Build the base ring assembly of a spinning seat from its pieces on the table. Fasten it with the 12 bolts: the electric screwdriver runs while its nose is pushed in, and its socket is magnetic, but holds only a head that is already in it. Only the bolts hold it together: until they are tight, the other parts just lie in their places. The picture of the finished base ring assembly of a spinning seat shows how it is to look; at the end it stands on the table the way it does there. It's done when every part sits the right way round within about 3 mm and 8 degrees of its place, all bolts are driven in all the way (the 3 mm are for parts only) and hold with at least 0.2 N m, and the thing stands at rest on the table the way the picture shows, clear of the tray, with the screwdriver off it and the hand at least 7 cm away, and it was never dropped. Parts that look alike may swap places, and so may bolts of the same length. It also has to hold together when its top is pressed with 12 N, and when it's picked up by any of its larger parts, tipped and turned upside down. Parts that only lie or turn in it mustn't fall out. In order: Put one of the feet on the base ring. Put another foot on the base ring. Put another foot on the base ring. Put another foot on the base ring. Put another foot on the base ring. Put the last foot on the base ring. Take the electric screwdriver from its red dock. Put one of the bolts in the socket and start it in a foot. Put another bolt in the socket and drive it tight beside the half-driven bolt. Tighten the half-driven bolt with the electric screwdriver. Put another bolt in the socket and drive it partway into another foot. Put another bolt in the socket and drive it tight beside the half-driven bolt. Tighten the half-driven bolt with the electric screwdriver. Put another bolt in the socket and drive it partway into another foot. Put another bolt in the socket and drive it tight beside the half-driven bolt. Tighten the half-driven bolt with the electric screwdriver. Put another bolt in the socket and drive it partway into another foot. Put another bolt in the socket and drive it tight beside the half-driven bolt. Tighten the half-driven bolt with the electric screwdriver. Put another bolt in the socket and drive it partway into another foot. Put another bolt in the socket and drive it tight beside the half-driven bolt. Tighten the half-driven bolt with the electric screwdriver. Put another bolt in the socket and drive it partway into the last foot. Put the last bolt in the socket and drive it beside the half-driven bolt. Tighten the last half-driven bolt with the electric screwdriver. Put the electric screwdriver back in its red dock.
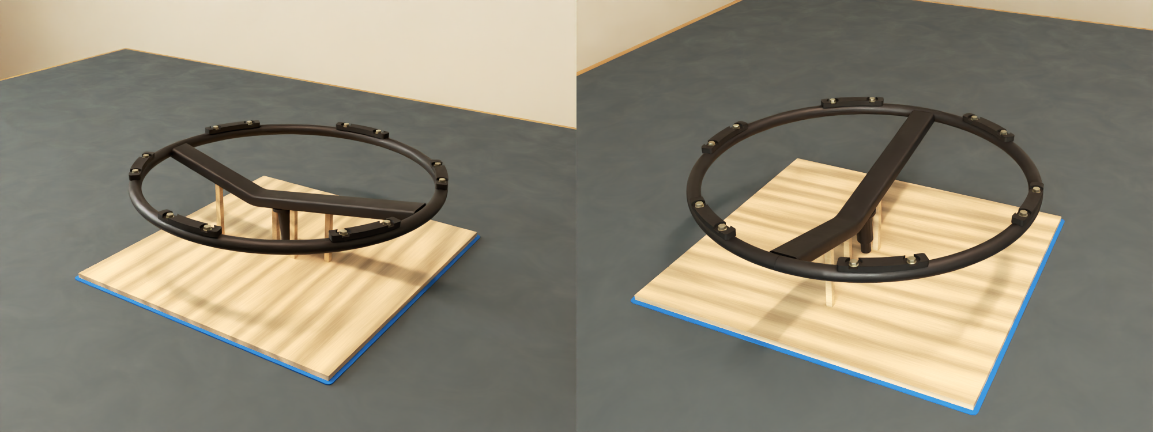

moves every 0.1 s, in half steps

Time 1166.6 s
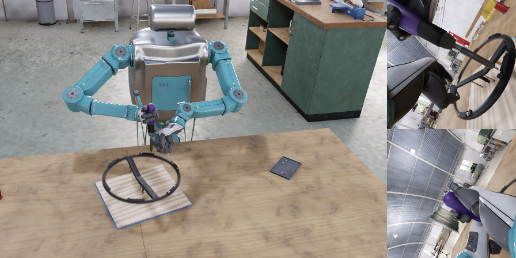C531 R479693600588460474472499404000t566596578i521530577m505528563e377710653 L480734585493580440555553565004t518467607i518439608m507457575e560711668

L483506489513504518500
L490504493508502511500
hold
hold
hold
R500498500
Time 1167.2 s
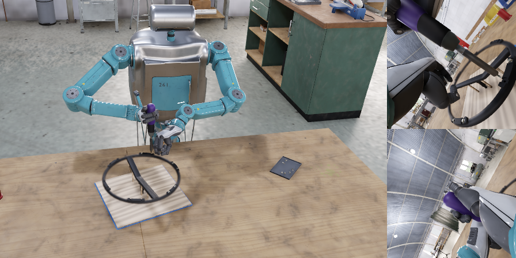C531 R479693600588460474472499404000t566596578i521530577m505528563e377710653 L478735583487582444552554566004t518467607i518439608m507457575e558710667

hold
hold
hold
hold
hold
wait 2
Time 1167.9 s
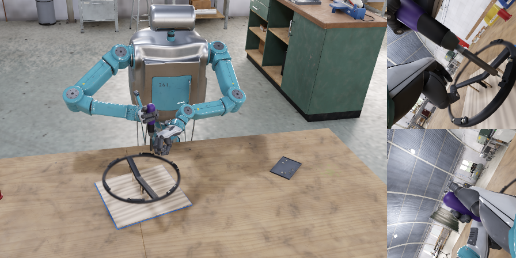C531 R479693600588460474472499404000t566596578i521530577m505528563e377710653 L478735583487582444552554566004t518467607i518439608m507457575e558710667

hold
hold
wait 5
R500502500
R503506499
R503510499
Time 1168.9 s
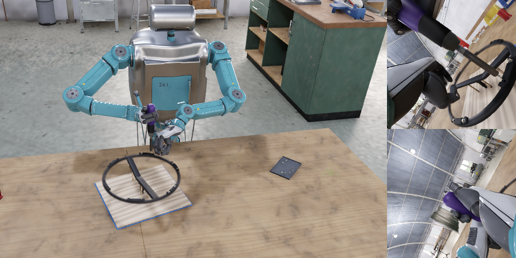C531 R479693600588460474472499404000t566596578i521530577m505528563e378710653 L478735583487582444552554566004t518467607i518439608m507457575e558710667

R503508499
R500506500
hold
R500502500
hold
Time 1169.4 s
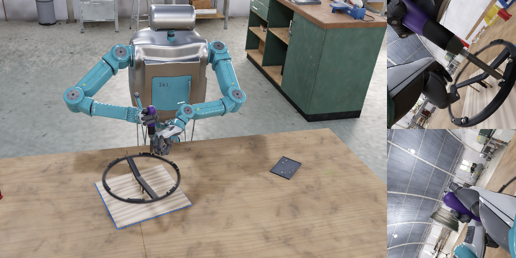C531 R480695600588460474472499404000t566596578i521530577m505528563e378711653 L478735583487582444552554566004t518467607i518439608m507457575e558710667

R502502501
R500502500
R500498500
hold
hold
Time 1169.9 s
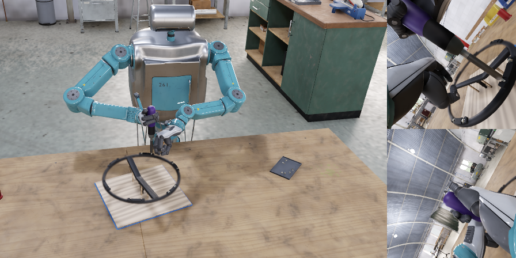C531 R480695600588460474472499404000t566596578i521530577m505528563e378711653 L478735583487582444552554566004t518467607i518439608m507457575e558710667

hold
hold
hold
hold
hold
hold
hold
hold
hold
R500498500
R500494500
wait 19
R501498503
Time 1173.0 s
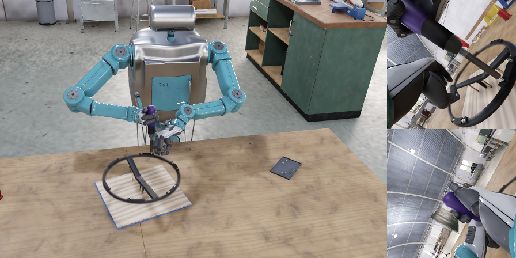C531 R480695600588460474472499404000t566596578i521530577m505528563e378711653 L478735583487582444552554566004t518467607i518439608m507457575e558710667

R501500503
hold
R500502500
R500502500
R500502500
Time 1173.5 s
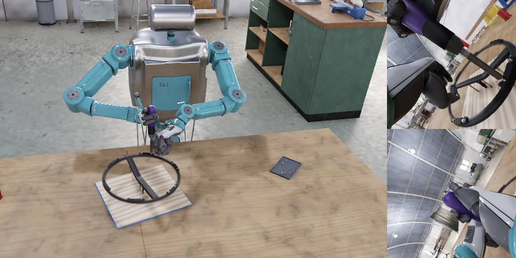C531 R480695600588460474472499404000t566596578i521530577m505528563e378711654 L478735583487582444552554566004t518467607i518439608m507457575e558710667

R500502500
R502502501
R502504501
hold
R500502500
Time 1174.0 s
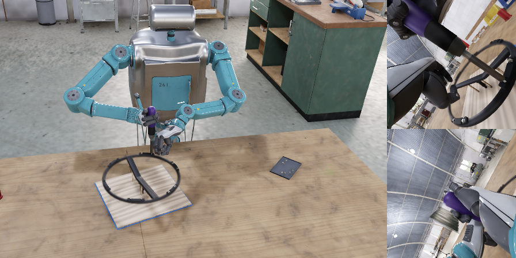C531 R480696601588460474472499404000t566596578i521530577m505528563e378712654 L478735583487582444552554566004t518467607i518439608m507457575e558710667

R500502500
R500502500
R500502500
R500504500
hold
R500498500
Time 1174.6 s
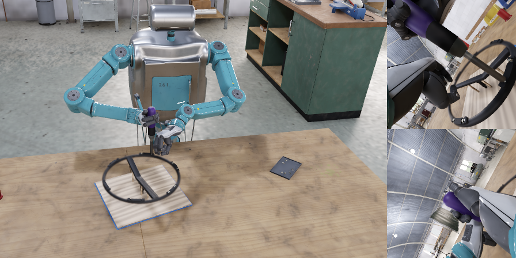C531 R480697601588460474472499404000t566596578i521530577m505528563e378712654 L478735583487582444552554566004t518467607i518439608m507457575e558710667

hold
hold
hold
hold
hold
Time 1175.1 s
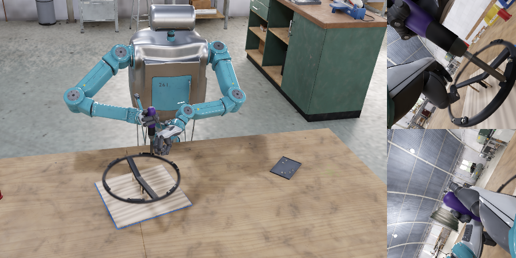C531 R480697601588460474472499404000t566596578i521530577m505528563e378712654 L478735583487582444552554566004t518467607i518439608m507457575e558710667

hold
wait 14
R500498500
R498496499
R499496502
hold
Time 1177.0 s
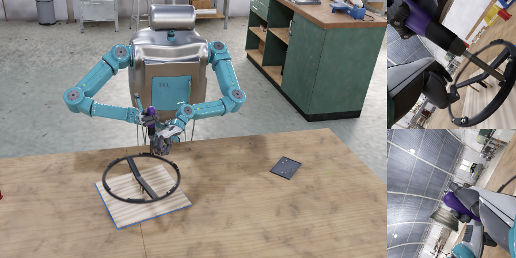C531 R479696601588460474472499404000t566596578i521530577m505528563e378712654 L478735583487582444552554566004t518467607i518439608m507457575e558710667

hold
R500502500
hold
R502502501
hold
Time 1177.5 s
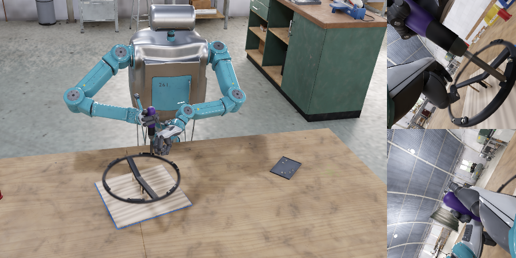C531 R480697601588460474472499404000t566596578i521530577m505528563e378712654 L478735583487582444552554566004t518467607i518439608m507457575e558710667

hold
hold
hold
hold
hold
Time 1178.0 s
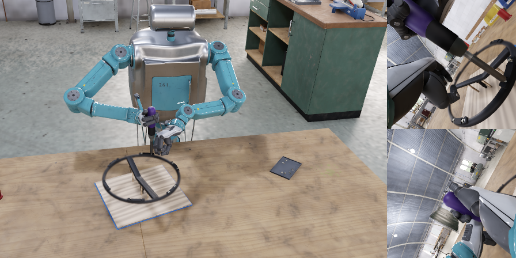C531 R480697601588460474472499404000t566596578i521530577m505528563e378712654 L478735583487582444552554566004t518467607i518439608m507457575e558710667

hold
hold
hold
hold
hold
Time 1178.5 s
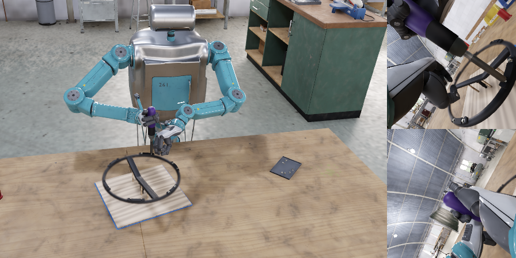C531 R480697601588460474472499404000t566596578i521530577m505528563e378712654 L478735583487582444552554566004t518467607i518439608m507457575e558710667

hold
hold
hold
hold
hold
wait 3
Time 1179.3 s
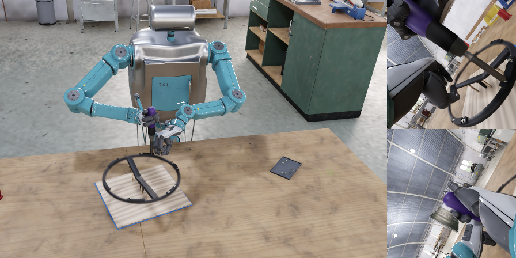C531 R480697601588460474472499404000t566596578i521530577m505528563e378712654 L478735583487582444552554566004t518467607i518439608m507457575e558710667

hold
hold
R498500499
R499500497
hold
R499500497
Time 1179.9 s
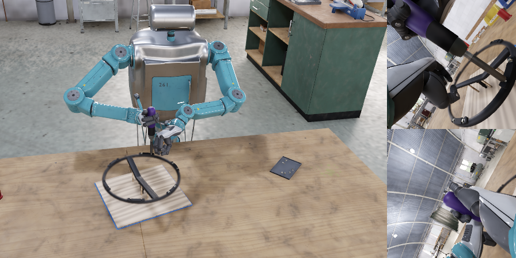C531 R480697600588460474472499404000t566596578i521530577m505527563e378712654 L478735583487582444552554566004t518467607i518439608m507457575e558710667

R500500496
hold
hold
R499498502
hold
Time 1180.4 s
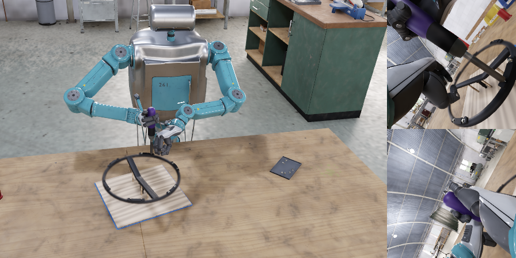C531 R480697600588460474472500404000t566596578i521530577m505528563e378712654 L478735583487582444552554566004t518467607i518439608m507457575e558710667

R499500502
hold
hold
hold
hold
hold
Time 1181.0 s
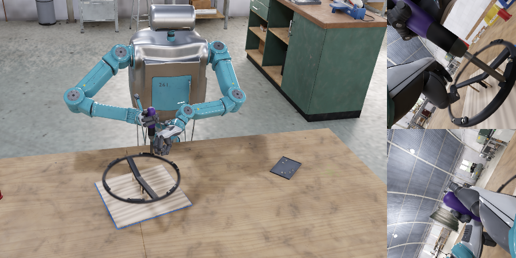C531 R480697600588460474472499404000t566596578i521530577m505528563e378712654 L478735583487582444552554566004t518467607i518439608m507457575e558710667

hold
hold
hold
hold
hold
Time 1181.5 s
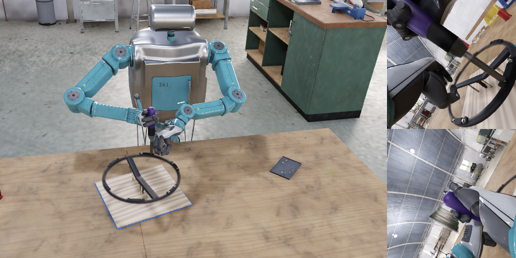C531 R480697600588460474472499404000t566596578i521530577m505528563e378712654 L478735583487582444552554566004t518467607i518439608m507457575e558710667

hold
hold
hold
hold
hold
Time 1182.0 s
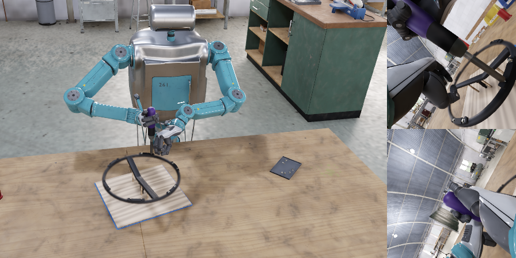C531 R480697600588460474472499404000t566596578i521530577m505528563e378712654 L478735583487582444552554566004t518467607i518439608m507457575e558710667

hold
hold
hold
hold
hold
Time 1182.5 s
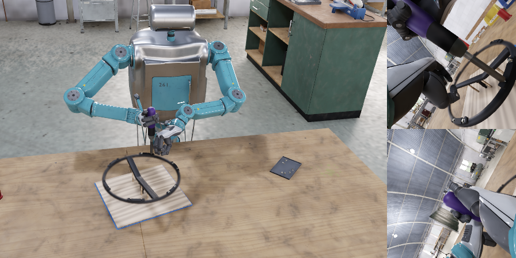C531 R480697600588460474472499404000t566596578i521530577m505528563e378712654 L478735583487582444552554566004t518467607i518439608m507457575e558710667

hold
hold
hold
R499500502500500500500
R499502502498500499500
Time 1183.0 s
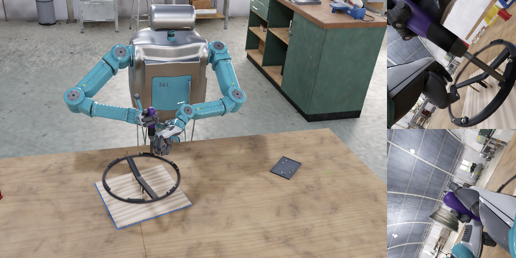C531 R480697600588460474471499404000t566596578i521530577m505528563e378712654 L478735583487582444552554566004t518467607i518439608m507457575e558710667

R500504500
R498508499
R498508499
R500508500
R500508500501500498500
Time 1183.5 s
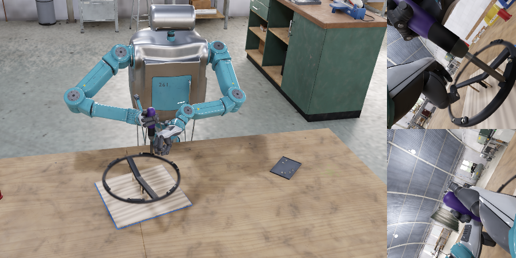C531 R479697600588460474471499404000t566596578i521530577m505528564e378713654 L478735583487582444552554566004t518467607i518439608m507457575e558710667

hold
hold
hold
R500508500
hold
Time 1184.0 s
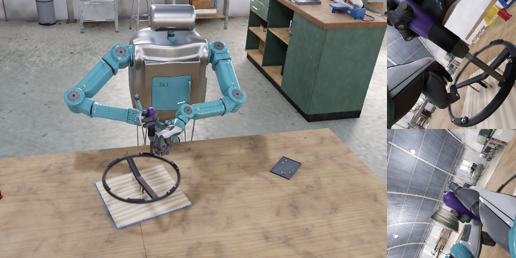C531 R479697601588460474471499404000t566596578i521530577m505528563e378713654 L478735583487582444552554566004t518467607i518439608m507457575e558710667

hold
hold
R501508498
hold
R498508499
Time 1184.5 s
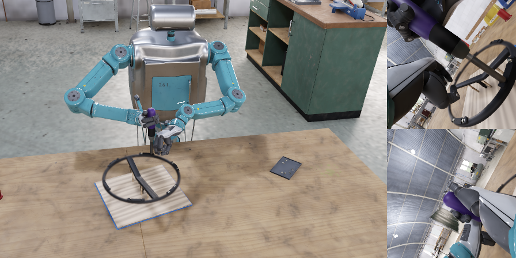C531 R480698600588460474471499404000t566596578i521530577m505527563e378713654 L478735583487582444552554566004t518467607i518439608m507457575e558710667

R498508499
R500508500
hold
R500510500
hold
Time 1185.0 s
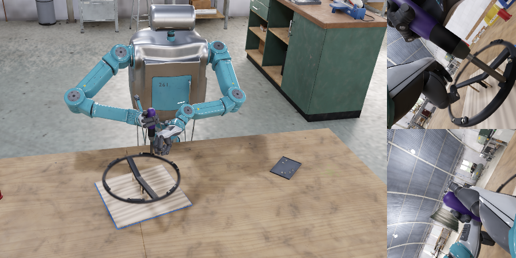C531 R480698600588460474471499404000t566596578i521530577m505528563e378713654 L478735583487582444552554566004t518467607i518439608m507457575e558710667

hold
R498508499
hold
hold
hold
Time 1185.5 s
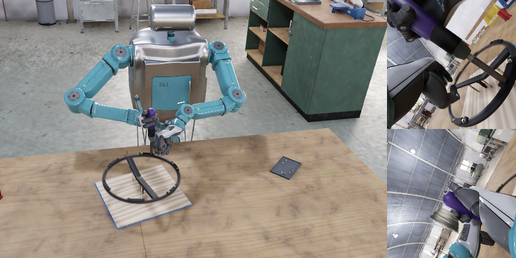C531 R479698600588460474471499404000t566596578i521530577m505528564e378713654 L478735583487582444552554566004t518467607i518439608m507457575e558710667

R500510500
hold
hold
hold
hold
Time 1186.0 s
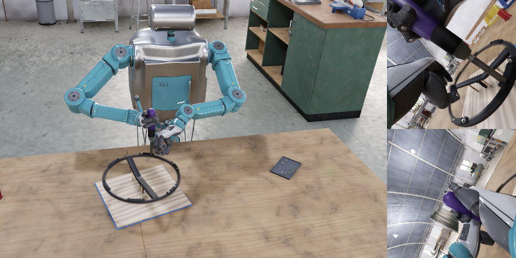C531 R480698600588460474471499404000t566596578i521530577m505528564e378713654 L478735583487582444552554566004t518467607i518439608m507457575e558710667

R498510499
hold
hold
hold
hold
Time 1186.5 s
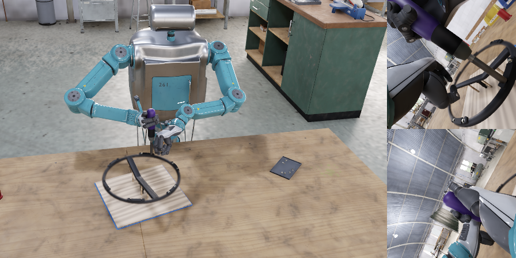C531 R479699600588460474471499404000t566596578i521530577m505528564e378713655 L478735583487582444552554566004t518467607i518439608m507457575e558710667

hold
hold
hold
hold
hold
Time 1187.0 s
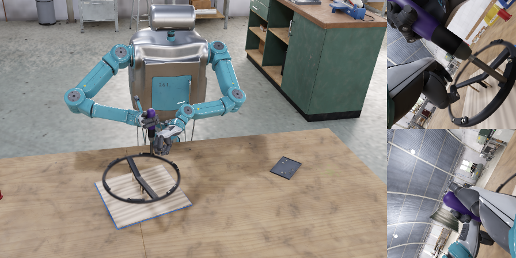C531 R479699600588460474471499404000t566596578i521530577m505528564e378713655 L478735583487582444552554566004t518467607i518439608m507457575e558710667

hold
hold
hold
hold
hold
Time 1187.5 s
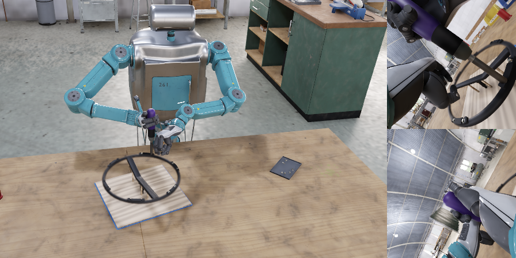C531 R479699600588460475472499404000t566595578i521530577m505527563e378713655 L478735583487582444552554566004t518467607i518439608m507457575e558710667

hold
hold
R500508500
hold
hold
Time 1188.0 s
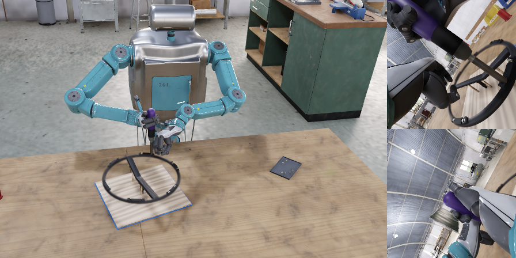C531 R479699600588460474471499404000t566595578i521530577m505527563e378713655 L478735583487582444552554566004t518467607i518439608m507457575e558710667

hold
hold
hold
hold
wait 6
R500506500
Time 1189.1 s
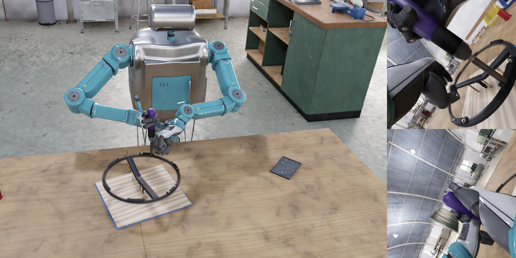C531 R479699600588460474471499404000t566595578i521530577m505527563e378713655 L478735583487582444552554566004t518467607i518439608m507457575e558710667

R499502497
R499494497
R500484500
R493478501
R483472502
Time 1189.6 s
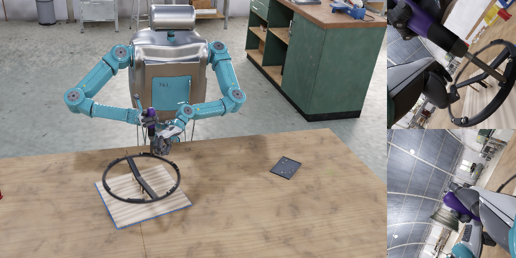C531 R479696600587459474471499404000t566596578i521530577m505527563e378712654 L478735583487582444552554566004t518467607i518439608m507457575e558710667

R470482504
R459492505
R457496504499500502500
R467498503
R482500499
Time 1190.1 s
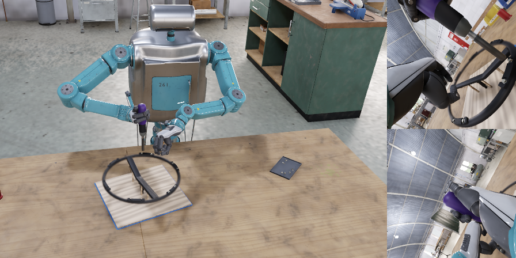C531 R470694601588459474471499404000t566596578i521530577m505527563e370708659 L478735583487582444552554566004t518467607i518439608m507457575e558710667

R494500499
hold
hold
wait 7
R500498500501500503500
hold
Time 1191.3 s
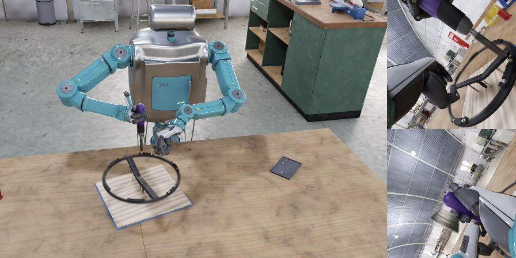C531 R469694601588459474471499404000t566596578i521530577m505527563e369707660 L478735583487582444552554566004t518467607i518439608m507457575e558710667

hold
R500500500
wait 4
R500502500
R499506502
R499510502
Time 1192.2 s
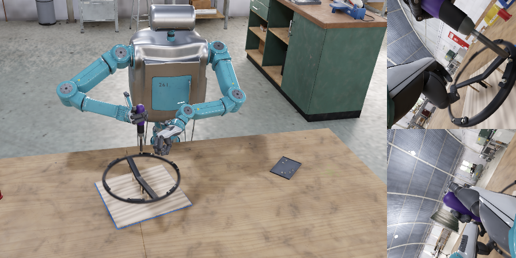C531 R469695601588460474472499404000t566596578i521530577m505527563e369707660 L478735583487582444552554566004t518467607i518439608m507457575e558710667

R500510500
R501508498
R501508498500500500500
R500506500
R499506502500500500500
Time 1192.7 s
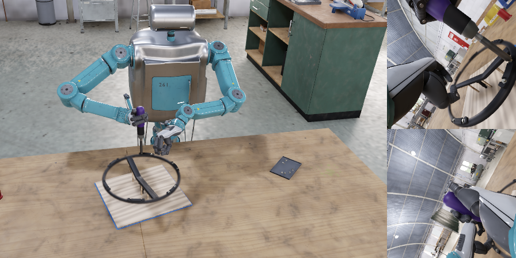C531 R469696601588459474471499404000t566595578i521530577m505528563e370708660 L478735583487582444552554566004t518467607i518439608m507457575e558710667

R500508500501500498500
R500512500
R502512501
R502512501e502500496
hold
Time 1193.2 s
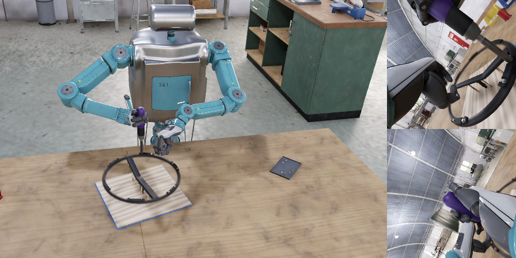C531 R469698601588459475471499404000t566595578i521530577m505528564e370709660 L478735583487582444552554566004t518467607i518439608m507457575e558710667

R498508499
hold
hold
R500508500
R500510500
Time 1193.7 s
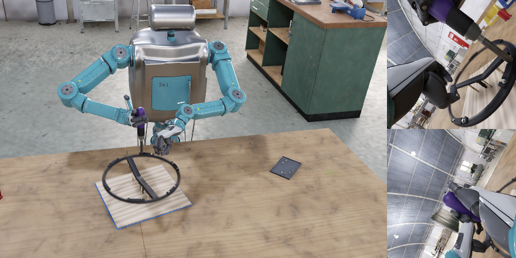C531 R469698601588459475471499404000t566595578i521530577m505528564e370708660 L478735583487582444552554566004t518467607i518439608m507457575e558710667

hold
hold
hold
hold
R498510499
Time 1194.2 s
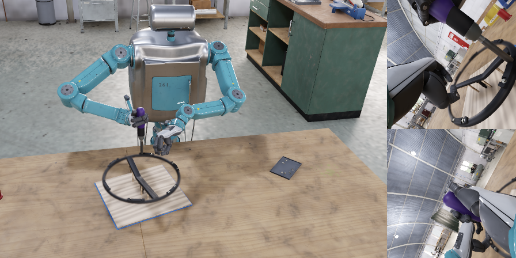C531 R469698601588459475472498404000t566595578i521530577m505528564e370709660 L478735583487582444552554566004t518467607i518439608m507457575e558710667

hold
hold
hold
R501510498
hold
